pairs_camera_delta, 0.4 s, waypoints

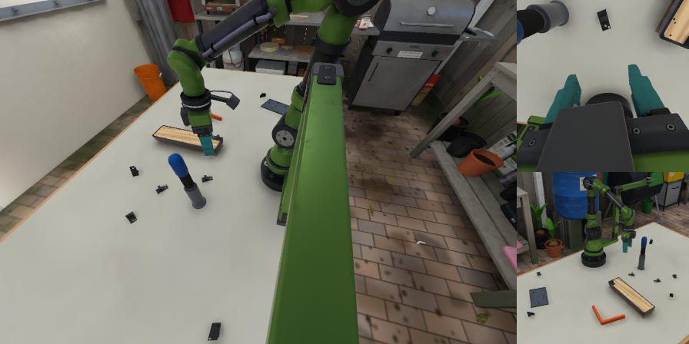R -151 -88 519, -2 63 78, -22 -76 61, 64. Camera 540, 0 -62 -78

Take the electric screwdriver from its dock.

position x=+14 y=+44 z=-66 rotation rx=+0.0 ry=-7.9 rz=-7.6
